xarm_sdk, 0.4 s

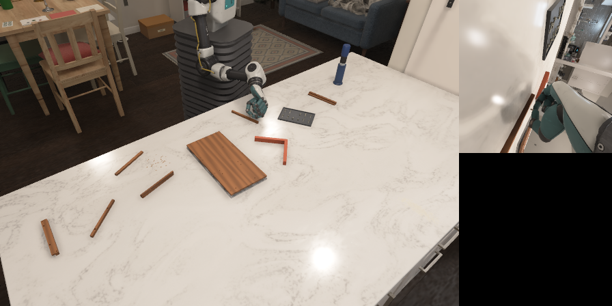R 478 -422 23, -9 -87 -49, 100 -6 -7, 0, tips 18 39 106, 19 52 108, 6 43 72, -10 41 64, -21 39 58. Base. Camera 1042 -1404 832, -42 61 -67, 83 56 -1
arm.set_servo_cartesian([477.7, -421.5, 23.4, -171.6, 60.2, 93.7])
arm.set_gripper_position(0)
arm.move_thumb(17.6, 39.3, 106.2)
arm.move_index(19.2, 52.2, 108.1)
arm.move_middle(5.9, 43.1, 71.7)
arm.move_ring(-9.7, 40.8, 63.6)
arm.move_little(-20.8, 39.2, 57.7)
base.move(0.0, 0.0, 0.0)

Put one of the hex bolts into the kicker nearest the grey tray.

arm.set_servo_cartesian([477.0, -422.1, 19.1, -172.4, 59.7, 92.5])
arm.set_gripper_position(2)
arm.move_thumb(17.7, 39.4, 105.4)
arm.move_index(19.3, 51.3, 107.7)
arm.move_middle(5.8, 43.2, 72.0)
arm.move_ring(-9.8, 40.9, 62.9)
arm.move_little(-21.0, 39.2, 57.4)
base.move(-0.1, 0.1, 0.0)
